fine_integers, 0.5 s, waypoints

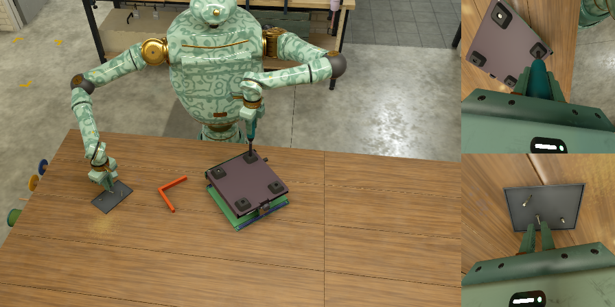R 404 -478 44, 1 0 -100, 84 -55 0, 13. L 368 109 269, 1 -1 -100, -83 56 -1, 31. Base. Camera 1527 -39 1385, -68 4 -73, 9 100 -3
40355,-47807,4429,-27649,-14906,-100,1268,36838,10938,26925,14774,-27717,201,3120,0,0,0

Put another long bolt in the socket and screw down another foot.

40368,-47797,4454,-27650,-14907,-96,1268,36798,11038,26585,14767,-27721,120,2140,0,-1,0
